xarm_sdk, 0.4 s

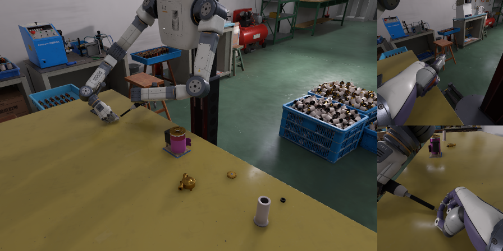R 438 -142 4, -59 16 -79, 27 96 0, 0, tips 18 40 106, 19 53 107, 7 45 63, -10 43 56, -22 42 51. L 241 -91 46, -54 -4 -84, 27 94 -21, 0, tips 66 -95 80, 22 -47 81, 5 -44 80, -12 -38 75, -29 -43 74. Base. Camera 1034 1086 712, -59 -63 -50, -73 69 -2
right.set_servo_cartesian([437.8, -142.4, 4.4, -179.6, -37.7, 164.0])
right.set_gripper_position(0)
right.move_thumb(17.7, 40.4, 105.7)
right.move_index(19.0, 53.0, 107.4)
right.move_middle(6.8, 44.7, 62.5)
right.move_ring(-10.0, 42.6, 55.8)
right.move_little(-21.9, 42.2, 51.0)
left.set_servo_cartesian([241.5, -90.6, 45.7, -165.9, -29.9, 157.1])
left.set_gripper_position(0)
left.move_thumb(66.4, -94.5, 79.8)
left.move_index(22.2, -47.0, 81.3)
left.move_middle(4.7, -44.1, 79.6)
left.move_ring(-11.5, -37.7, 74.9)
left.move_little(-28.5, -42.6, 74.2)
base.move(0.0, 0.0, 0.0)

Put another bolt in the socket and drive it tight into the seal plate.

right.set_servo_cartesian([437.7, -142.4, 4.1, -179.6, -37.7, 164.0])
right.move_thumb(18.7, 44.1, 103.7)
right.move_index(20.0, 47.1, 103.4)
right.move_ring(-10.4, 42.6, 55.9)
right.move_little(-21.6, 42.2, 51.1)
left.set_servo_cartesian([246.1, -92.1, 44.7, -165.9, -29.5, 157.1])
left.move_thumb(64.1, -95.1, 80.3)
left.move_index(21.6, -47.3, 76.7)
left.move_middle(4.7, -44.8, 75.6)
left.move_ring(-11.5, -38.5, 70.6)
left.move_little(-28.6, -42.8, 73.7)
base.move(0.0, 0.1, 0.0)
